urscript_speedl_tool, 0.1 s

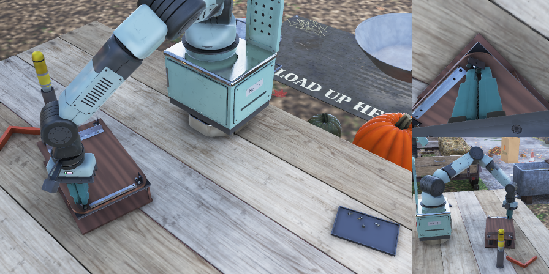R -302 778 681, 0 100 0, -100 0 2, 6. Camera 871, -1 66 75, 100 1 0

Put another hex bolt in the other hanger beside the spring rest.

speedl(in_tool([0.000, 0.000, 0.000, 0.00, 0.01, 0.31]), a=5)
rq_move(255)
